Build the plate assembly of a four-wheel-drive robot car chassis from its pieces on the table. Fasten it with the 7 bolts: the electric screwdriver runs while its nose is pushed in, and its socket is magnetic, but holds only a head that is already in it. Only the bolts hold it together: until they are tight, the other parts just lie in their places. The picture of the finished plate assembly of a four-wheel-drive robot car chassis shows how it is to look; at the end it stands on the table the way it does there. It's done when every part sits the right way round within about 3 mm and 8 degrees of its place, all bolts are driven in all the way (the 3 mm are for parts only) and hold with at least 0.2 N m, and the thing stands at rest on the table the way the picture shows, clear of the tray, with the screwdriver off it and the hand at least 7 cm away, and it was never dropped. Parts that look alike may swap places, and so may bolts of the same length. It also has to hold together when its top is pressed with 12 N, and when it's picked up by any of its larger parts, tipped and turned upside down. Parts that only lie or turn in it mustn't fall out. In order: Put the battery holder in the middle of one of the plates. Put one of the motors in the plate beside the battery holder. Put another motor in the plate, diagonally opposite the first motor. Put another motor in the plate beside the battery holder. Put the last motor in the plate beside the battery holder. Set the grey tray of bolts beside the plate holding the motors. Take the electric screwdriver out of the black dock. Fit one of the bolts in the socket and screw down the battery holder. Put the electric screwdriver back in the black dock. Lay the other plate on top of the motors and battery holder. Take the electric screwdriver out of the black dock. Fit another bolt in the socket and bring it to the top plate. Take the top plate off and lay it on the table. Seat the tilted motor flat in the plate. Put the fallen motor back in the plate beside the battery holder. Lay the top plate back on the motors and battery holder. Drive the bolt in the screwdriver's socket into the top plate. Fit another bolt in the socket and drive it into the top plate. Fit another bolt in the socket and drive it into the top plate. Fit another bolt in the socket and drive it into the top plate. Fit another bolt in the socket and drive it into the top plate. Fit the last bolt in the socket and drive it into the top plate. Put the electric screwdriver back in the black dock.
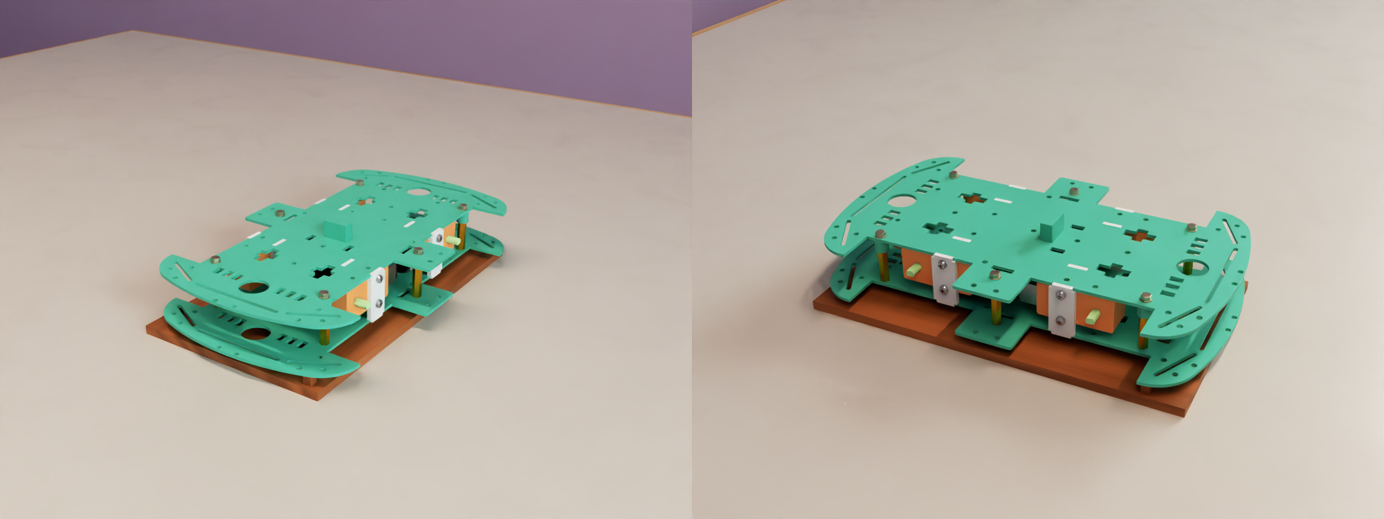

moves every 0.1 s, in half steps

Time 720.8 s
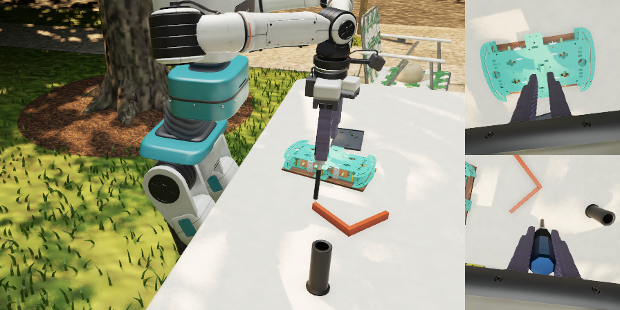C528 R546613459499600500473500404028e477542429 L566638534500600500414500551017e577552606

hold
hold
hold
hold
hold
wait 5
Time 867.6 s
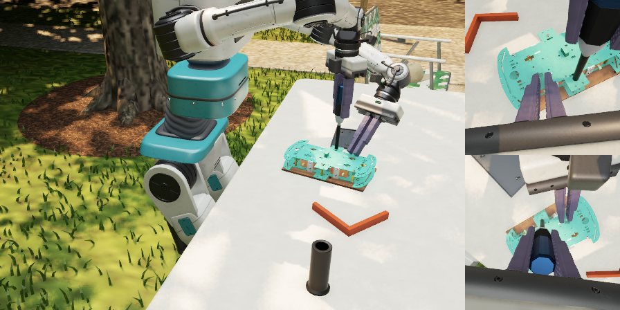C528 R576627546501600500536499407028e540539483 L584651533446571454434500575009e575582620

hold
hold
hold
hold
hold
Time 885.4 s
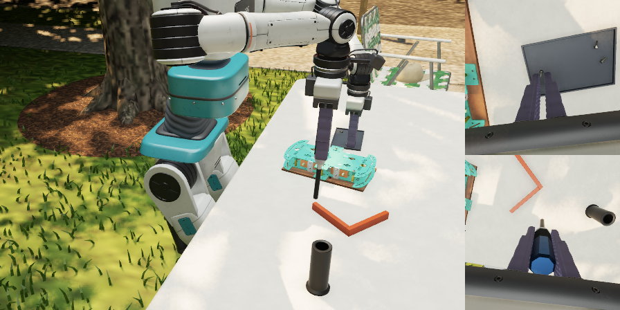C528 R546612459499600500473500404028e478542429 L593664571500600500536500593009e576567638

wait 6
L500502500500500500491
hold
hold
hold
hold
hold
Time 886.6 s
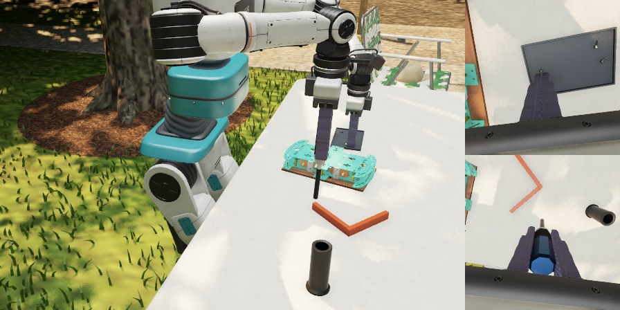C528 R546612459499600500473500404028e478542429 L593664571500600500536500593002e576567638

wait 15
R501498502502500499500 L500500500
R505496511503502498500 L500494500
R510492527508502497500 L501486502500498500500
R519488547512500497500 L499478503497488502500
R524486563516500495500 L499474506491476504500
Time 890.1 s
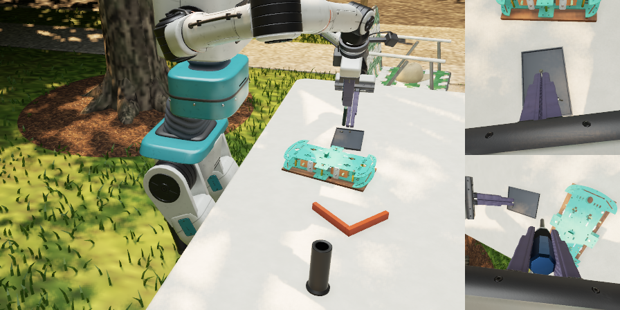C528 R578611537514588546476548416028e519539450 L594654586483578440404501528002e556572674

R538518578517500494500
R536522574517502494500
R531528570517502494500
R526534559513500494500
R521538548509500496500
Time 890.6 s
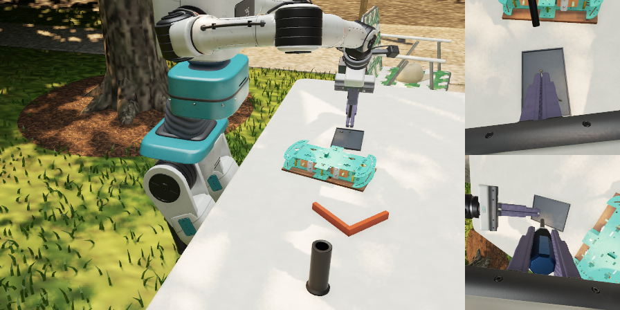C528 R586618557518579559478561424028e530547460 L594654587483578439404500527002e555572674

R514536536
R510532527
R505522516
R503512508
R502504503
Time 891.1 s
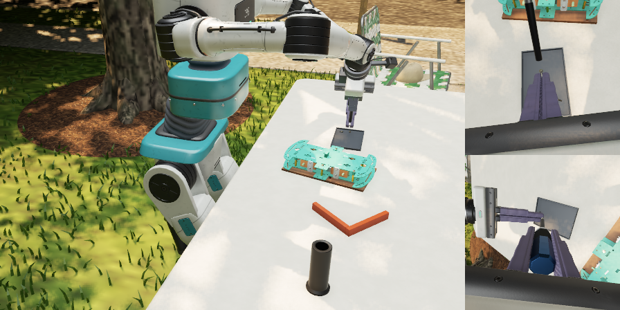C528 R589625564518578560478563426028e534552465 L594654587483578439404500527002e555572674

hold
hold
hold
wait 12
R499504503503512508500
R502510506508532523500
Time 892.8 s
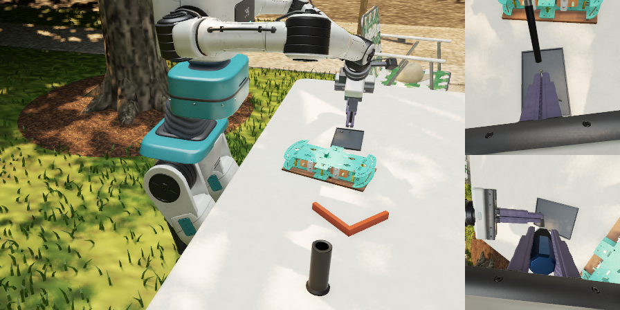C528 R589626565519578560474563427028e535552466 L594654587483578439404500527002e555572674

R501512509510544534500
R502512506510548538500
R502510506508538531500 L500498500
R502506506
R500502504496488491500
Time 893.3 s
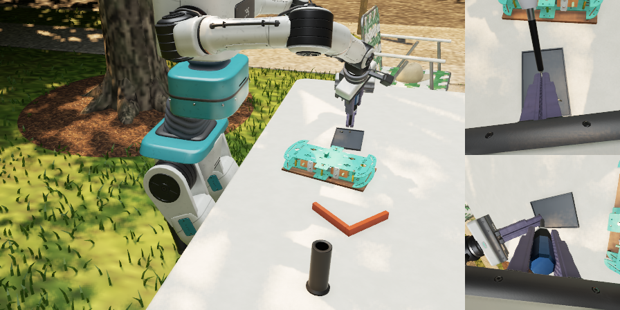C528 R590629567518578560436555447028e537550469 L594654587483578439404500527002e555572674

R499500503491460468500
R499500503489442453500
R498500501485434448500
R500500500484430446500
R501500502484430446500
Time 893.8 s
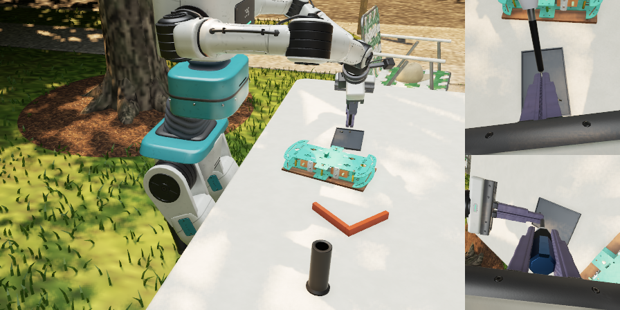C528 R590629567519578560499562421028e536555467 L594654587483578439404500527002e555572674

hold
R501500502504520514500
R500500500513558546500
R498498501516568554500
R497500499516570554500e503468512
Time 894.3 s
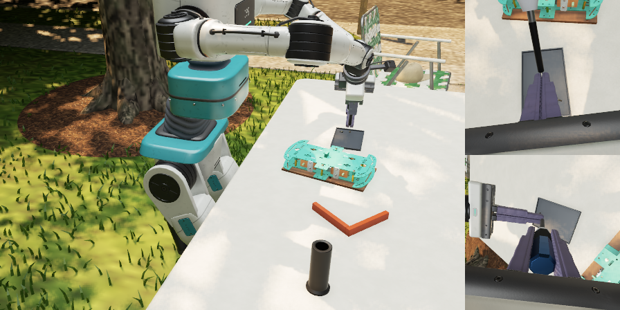C528 R590629567518577560484563424028e536554468 L594654587483578439404500527001e555572674

R496502498516570554500
R498502497508538531500
R501500497494480487500
R502500499486442457500
R503500501484430446500
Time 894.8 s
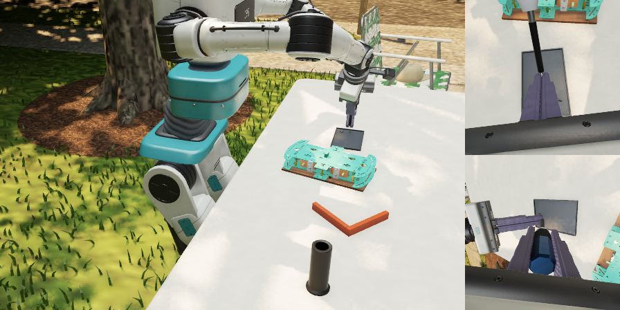C528 R590630567519578560464563431028e536553468 L594654587483578439404500527001e555572674

R502496503483430444500
R500496507483430444500
R499496506
R497498502505516511500
R497502499514552541500
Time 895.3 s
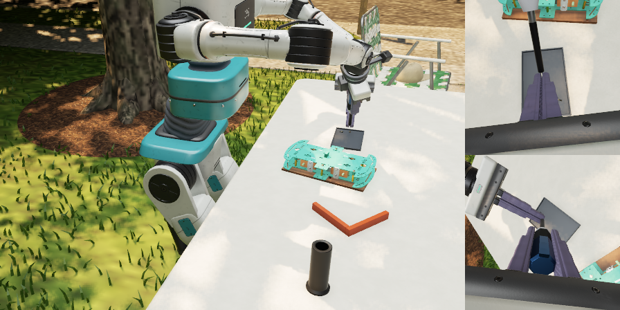C528 R590629568519578560511559420028e536556468 L594654587483578439404500527002e555572674

R501504497515562550500
R502504499511542536500
R500502500501508509500
R500500500497492492500
R499496498
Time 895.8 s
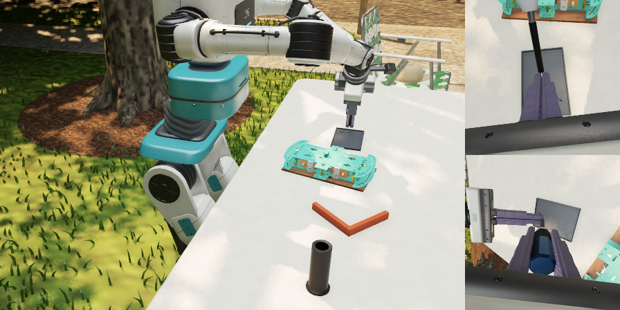C528 R590630567518578560476563426028e536555468 L594654587483578439404500527002e555572674

R500494496499498498500
L500500500
hold
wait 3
R500498500
R500500500 L501502502502500499515
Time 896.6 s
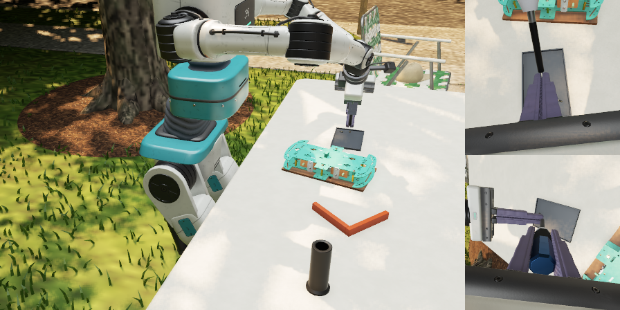C528 R590629567519578560478563425028e536555468 L594654586483577439404500527002e555572674

R500502500 L500502500502500499508
hold
hold
hold
hold
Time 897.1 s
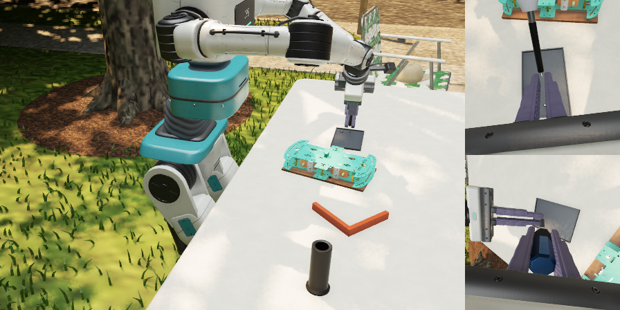C528 R590630567519578560478563425028e536555468 L594654586484578439404501527009e555572674

hold
hold
hold
hold
hold
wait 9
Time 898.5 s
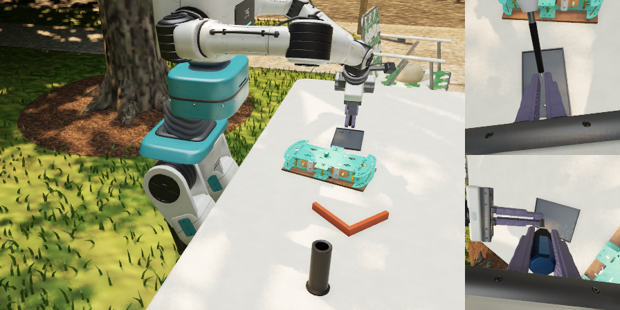C528 R590630567519578560478563425028e536555468 L594654586484578439404501527009e555572674

hold
hold
hold
hold
hold
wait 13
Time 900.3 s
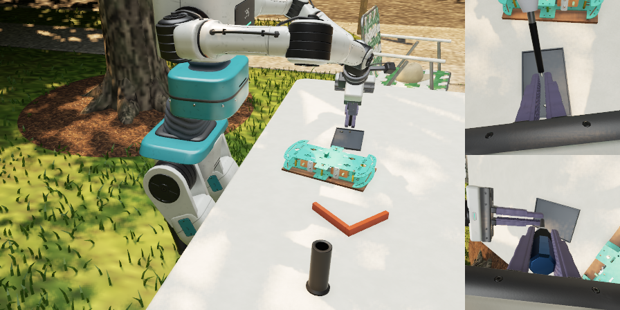C528 R590630567519578560478563425028e536555468 L594654586484578439404501527009e555572674

hold
hold
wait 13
R499496498 L499498503
R498494497 L500496504
R496488493 L498492501498502501500
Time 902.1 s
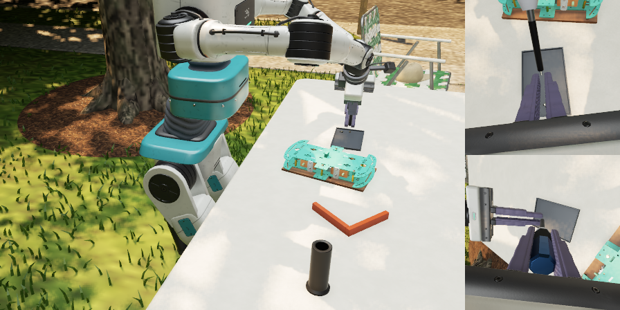C528 R590629567519578560478563425028e536554467 L594654587484578439404501527009e555572674

R492480488497498499500 L495484496498506501500
R486472485492492498500e495466496 L487476487501510502500
R475466483483486496500 L477468472501516502500
R462464482473482496500 L470468457498520501500
R445462481465474494500 L463472443498522501500
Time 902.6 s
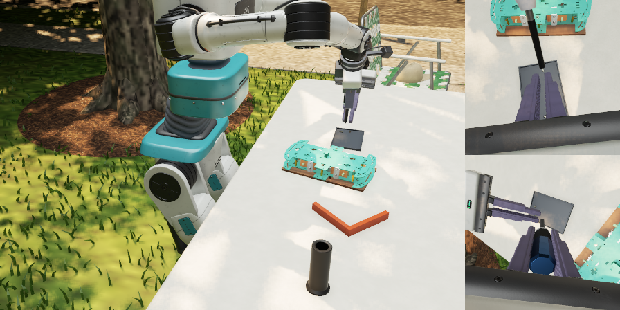C528 R584622563515584551487553416028e534544467 L590647581476577441408500538009e558570672

R435462480461468494500 L459474433498524501500
R428466477460466497500 L457478430497524502500
R426474474460466500500 L456484428498522504500
R427486475461466502500 L455490427497520502500
R432498479464466504500 L454496425495522503500e533506443
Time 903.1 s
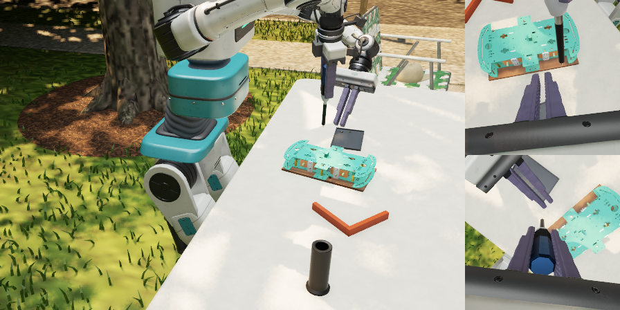C528 R565614556507598520518518403028e533527476 L578642561462575447418499557009e567571659

R447508484470470505500 L453500428493524504500
R466516488476476503500 L461506435495524503500
R478520492483484504500 L467514445495522503500
R488520496492492503500 L474520460495516503500
R494516499 L483526478497510502500
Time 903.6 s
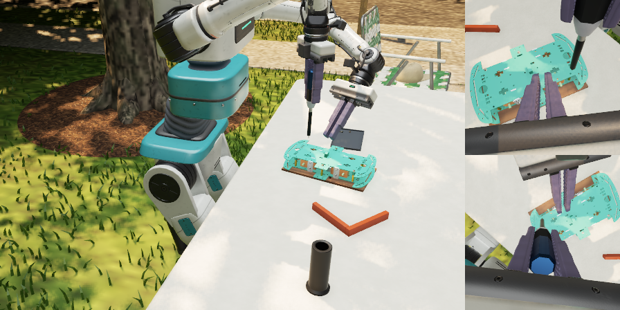C528 R556618553502600501536500407028e535525485 L567645545448571453432499573009e573576643

R498510501 L494524490497506499500
L498518497
L502510499
R500500500
hold
